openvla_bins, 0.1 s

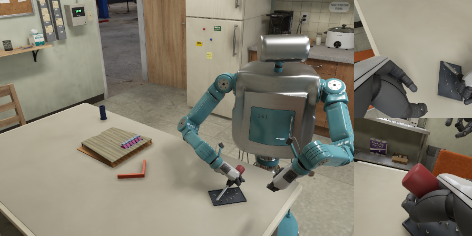R 282 301 1379, 47 70 54, 55 26 -80, 0, tips 34 65 102, 20 38 67, 5 38 66. L 365 241 1153, -8 30 95, 65 -71 28, 14, tips 15 -26 124, 15 -68 125, 7 -44 74. Base. Camera 899, -3 -90 -43

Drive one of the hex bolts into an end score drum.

130 120 120 134 137 119 0 128 128 128 128 128 128 128 128 128 128 128 128 128 128 128 38 128 128 128 128 128 128 128 128 128 128 128 128
